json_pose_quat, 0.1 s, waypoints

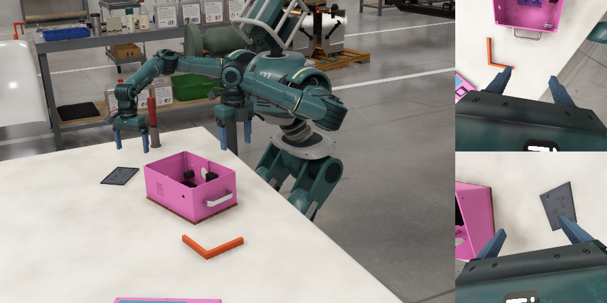R 583 -127 144, 0 1 -100, 55 -84 -1, 110. L 422 339 268, 0 0 -100, -100 -8 0, 77. Base. Camera 1170 1598 833, -46 -81 -38, -86 51 -5
{"right": {"position": [0.583, -0.127, 0.144], "rotation": [0.003, -0.958, -0.286, 0.001], "gripper": 0.110}, "left": {"position": [0.422, 0.339, 0.268], "rotation": [0.000, 0.733, -0.680, 0.001], "gripper": 0.077}, "base": [0.000, 0.000, 0.000]}

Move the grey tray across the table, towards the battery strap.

{"right": {"position": [0.609, -0.207, 0.080], "rotation": [0.003, -0.935, -0.354, 0.003]}, "left": {"position": [0.422, 0.338, 0.269], "rotation": [0.002, 0.733, -0.680, 0.002]}}
